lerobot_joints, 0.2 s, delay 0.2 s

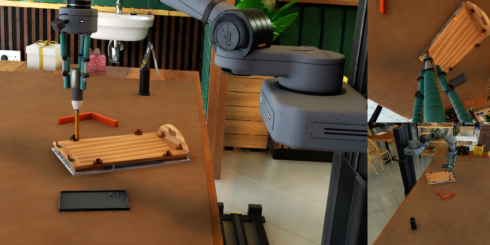R joints -2 40 62 38 -28 99 3, 617 -291 181, 0 4 -100, -95 -32 -2, 37. Torso joints 756. Base. Camera 337 1227 528, -1 -96 -28, -100 -1 6
{"j1.pos": -1.9, "j2.pos": 39.6, "j3.pos": 61.6, "j4.pos": 37.6, "j5.pos": -28.0, "j6.pos": 98.6, "j7.pos": 3.0, "grip.pos": 29, "t1.pos": 755.7, "forward.pos": 0.0, "left.pos": 0.0, "turn_left.pos": 0.0}

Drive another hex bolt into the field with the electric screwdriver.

{"j1.pos": -1.6, "j2.pos": 39.1, "j3.pos": 62.6, "j4.pos": 37.3, "j5.pos": -28.2, "j6.pos": 98.2, "j7.pos": 3.6, "grip.pos": 15, "t1.pos": 755.5, "forward.pos": 0.0, "left.pos": -0.2, "turn_left.pos": 0.0}
